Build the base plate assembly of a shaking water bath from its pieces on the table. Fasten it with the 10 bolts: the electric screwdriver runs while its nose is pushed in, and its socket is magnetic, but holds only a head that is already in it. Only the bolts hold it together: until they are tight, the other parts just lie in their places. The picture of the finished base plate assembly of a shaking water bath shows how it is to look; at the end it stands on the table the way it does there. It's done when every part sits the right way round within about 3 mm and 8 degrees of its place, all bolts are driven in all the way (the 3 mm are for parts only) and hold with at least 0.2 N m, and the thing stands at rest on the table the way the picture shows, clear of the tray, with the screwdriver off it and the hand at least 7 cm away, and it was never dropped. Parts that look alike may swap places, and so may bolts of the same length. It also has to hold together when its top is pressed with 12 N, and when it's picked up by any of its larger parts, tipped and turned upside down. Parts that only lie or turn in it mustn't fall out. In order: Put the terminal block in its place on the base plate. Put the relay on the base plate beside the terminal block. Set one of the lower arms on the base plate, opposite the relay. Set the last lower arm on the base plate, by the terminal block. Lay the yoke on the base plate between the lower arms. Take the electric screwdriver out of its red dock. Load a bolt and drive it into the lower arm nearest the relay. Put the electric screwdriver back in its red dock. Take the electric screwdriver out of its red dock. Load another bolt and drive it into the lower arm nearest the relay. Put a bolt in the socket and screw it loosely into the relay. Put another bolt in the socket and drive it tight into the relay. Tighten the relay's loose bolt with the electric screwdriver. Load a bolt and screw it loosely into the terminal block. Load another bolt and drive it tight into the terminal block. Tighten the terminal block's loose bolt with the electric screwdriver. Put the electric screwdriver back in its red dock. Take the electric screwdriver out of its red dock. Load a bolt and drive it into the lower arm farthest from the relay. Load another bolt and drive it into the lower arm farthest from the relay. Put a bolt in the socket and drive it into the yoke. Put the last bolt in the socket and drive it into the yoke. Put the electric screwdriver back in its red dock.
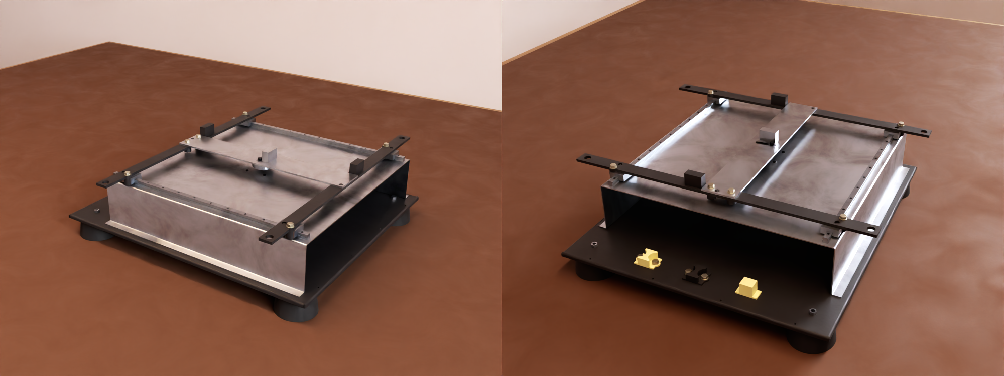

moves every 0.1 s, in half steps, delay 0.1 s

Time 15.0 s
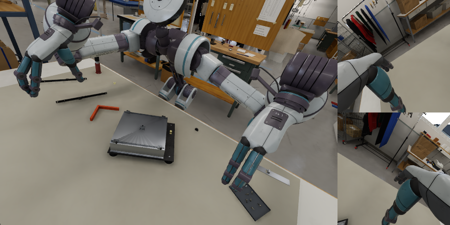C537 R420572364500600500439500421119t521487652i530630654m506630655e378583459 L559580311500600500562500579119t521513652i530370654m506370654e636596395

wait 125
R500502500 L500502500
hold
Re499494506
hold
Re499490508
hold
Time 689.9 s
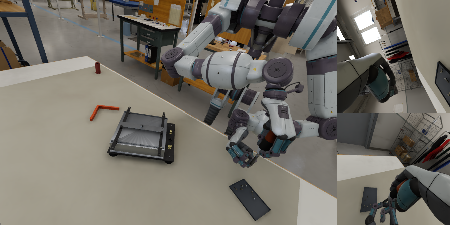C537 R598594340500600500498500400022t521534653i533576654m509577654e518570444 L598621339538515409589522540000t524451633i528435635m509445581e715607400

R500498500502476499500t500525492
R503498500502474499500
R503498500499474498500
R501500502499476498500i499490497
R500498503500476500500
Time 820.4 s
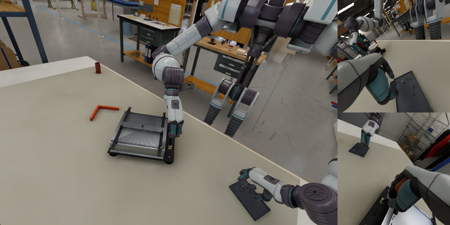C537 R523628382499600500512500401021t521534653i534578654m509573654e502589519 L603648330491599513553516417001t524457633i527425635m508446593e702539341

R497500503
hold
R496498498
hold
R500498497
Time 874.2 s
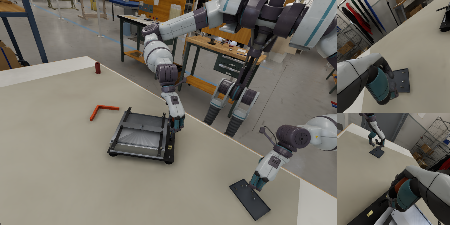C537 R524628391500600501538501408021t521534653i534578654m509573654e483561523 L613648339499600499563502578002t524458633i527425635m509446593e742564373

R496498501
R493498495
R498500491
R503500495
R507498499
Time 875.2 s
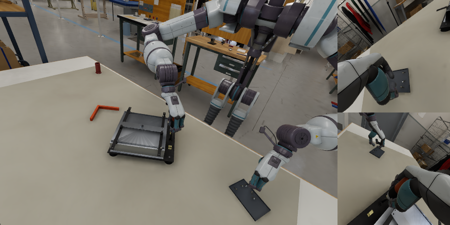C537 R524628392500600501538501407021t521534653i534578654m509573654e483561523 L613648339499600499563502578002t524458633i527425635m509446593e742564373

R499498493
R503498495
R506498498
R507498502
R502498506
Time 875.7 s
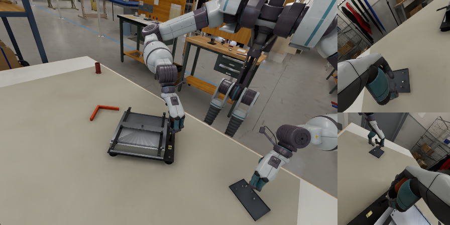C537 R524628390500600501538501407021t521534653i534578654m509573654e483561522 L613648339499600499563501578002t524458633i527425635m509446593e742564373

hold
R497498503
R496498498
R497498497
R502498496
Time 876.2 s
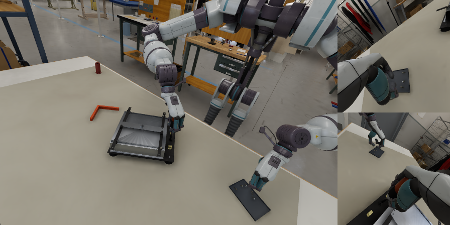C537 R524628391500600501538501407021t521534653i534578654m509573654e483561523 L613648339499600499563502578002t524458633i527425635m509446593e742564373

R504498499
hold
R500498503
hold
hold
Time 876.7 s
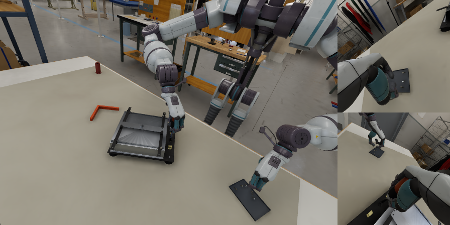C537 R524628391500600501538501407021t521534653i534578654m509573654e483561523 L613648339499600499563502578002t524458633i527425635m509446593e742564373

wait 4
R500496500
hold
hold
R501500502
R500502500
R500502500
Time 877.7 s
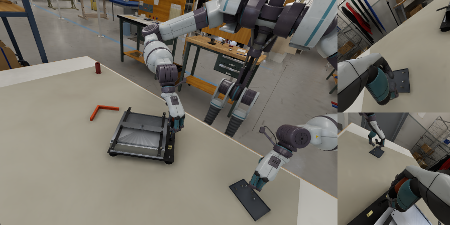C537 R524629391500600501538501407021t521534653i534578654m509573654e483561523 L613648339499600499563502578002t524458633i527425635m509446593e742564373

R500502500
hold
R500496500m500498499
hold
hold
hold
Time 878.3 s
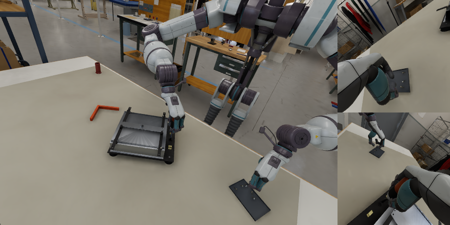C537 R524629391500600501538501407021t521534653i534578654m509573654e483561523 L613648339499600499563501578002t524458633i527425635m509446593e742564373

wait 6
R500500500
hold
R500502500
R500504500
hold
R501506502
hold
R500506500
hold
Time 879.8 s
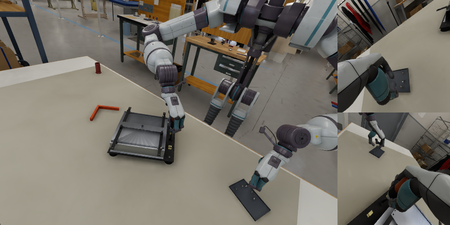C537 R524629391500600501538501407021t520534653i534578654m509573654e483561523 L613648339499600499563501578002t524458633i527425635m509446593e742564373

hold
hold
R500504500
hold
hold
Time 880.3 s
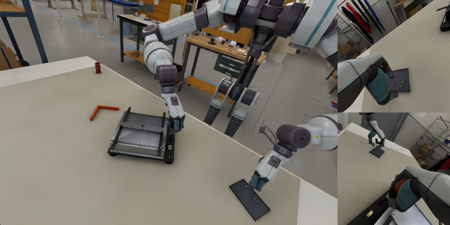C537 R524629391500600501538501407021t520534653i534578654m509573654e483561523 L613648339499600499563502578002t524458633i527425635m509446593e742564373

hold
hold
hold
hold
hold
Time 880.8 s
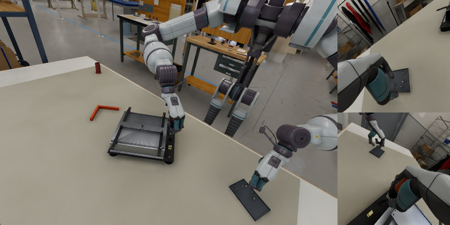C537 R524629391500600501538501407021t520534653i534578654m509573654e483561523 L613648339499600499563502578002t524458633i527425635m509446593e742564373

hold
hold
hold
R500506500
R500504500
R500500500
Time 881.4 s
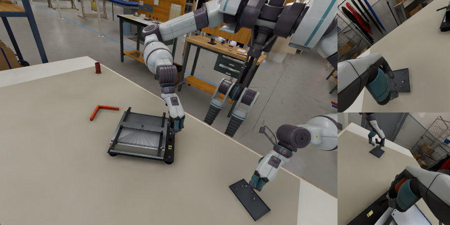C537 R524629391500600501538501407021t520534653i534578654m509573654e483561523 L613648339499600499563502578002t524458633i527425635m509446593e742564373

R500498500
hold
hold
R500500500
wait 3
R500502500
hold
R500504500
R500506500
R500506500
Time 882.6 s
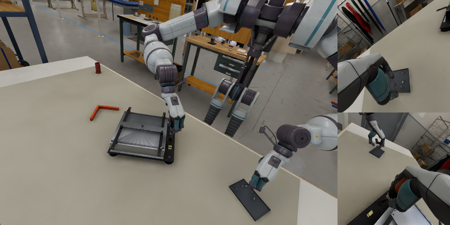C537 R524629391500600501538501407021t520534653i534578654m509573654e483561523 L613648339499600499563502578002t524458633i527425635m509446593e742564373

R500506500
R500508500
hold
hold
R500506500
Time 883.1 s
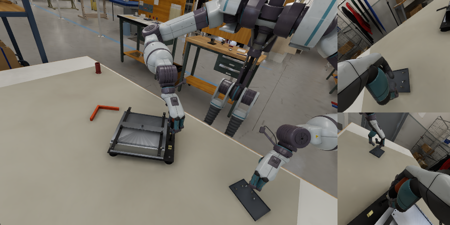C537 R524629391500600501538501407021t520534653i534578654m509573654e483561523 L613648339499600499563502578002t524458633i527425635m509446593e742564373

hold
hold
R500506500
hold
hold
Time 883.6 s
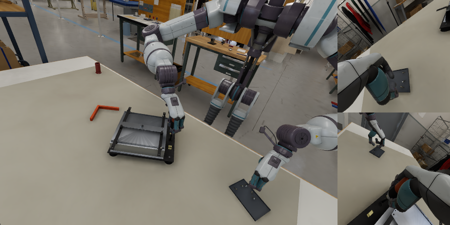C537 R524630391500600501538501407021t520534653i534578654m509573654e483562523 L613648339499600499563502578002t524458633i527425635m509446593e742564373

R500504500
R499500498
R497498500
hold
hold
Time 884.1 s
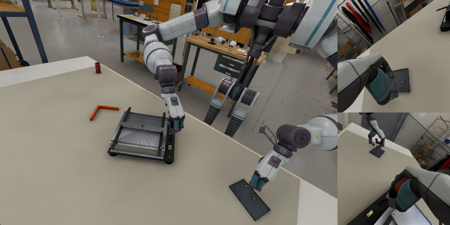C537 R524629391500600501538501407021t520534653i534578654m509573654e483561523 L613648339499600499563502578002t524458633i527425635m509446593e742564373

hold
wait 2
R500498500
R502494499
R502490499
R500486500
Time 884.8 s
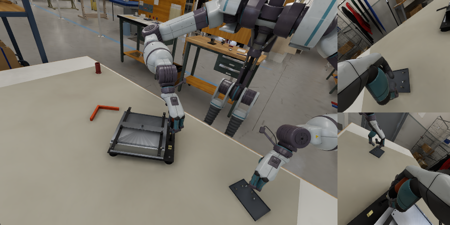C537 R524629391500600501538501407021t520534653i534578654m509573654e483561523 L613648339499600499563502578002t524458633i527425635m509446593e742564373

R500480500
R501478502
R501474502
R500474500
R500482500
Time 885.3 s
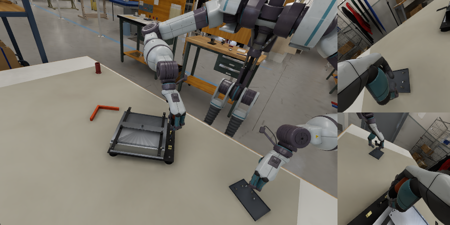C537 R524624391500600501538501408021t520534653i534578654m509573654e482560523 L613648339499600499563502578002t524458633i527425635m509446593e742564373

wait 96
Rt505523493
hold
hold
hold
hold
hold
L494506502498502501500
L484516505497506503500
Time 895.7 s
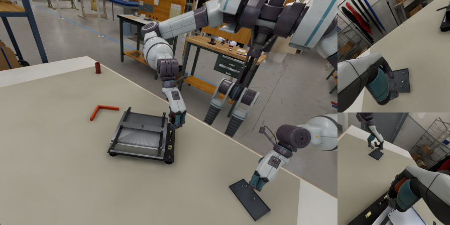C537 R524622391500600501538501407021t521534653i534578654m509573654e482559523 L613648339499600499563502578002t524458633i527425635m509446593e742564373

L476532509495508504500
L473544511495510504500
L481544508
L491534502498502501500
L498522501
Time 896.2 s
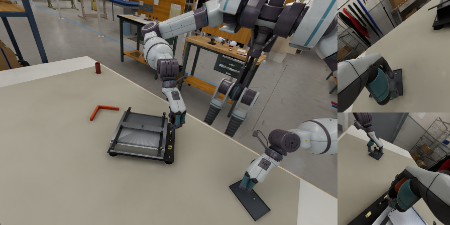C537 R524622391500600501538501407021t521534653i534578654m509573654e482559523 L608657340497600496568505573002t524458633i527425635m509446593e738572375

L500512503
L498506501
L500506500
hold
hold
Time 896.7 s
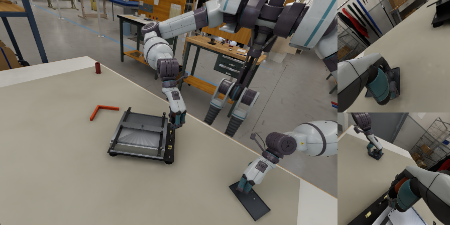C537 R524622391500600501538501407021t521534653i534578654m509573654e482559523 L607660341497600496568506573002t524458633i527425635m509446593e737574376

L500500500
hold
hold
hold
L501502502
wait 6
L500502500
hold
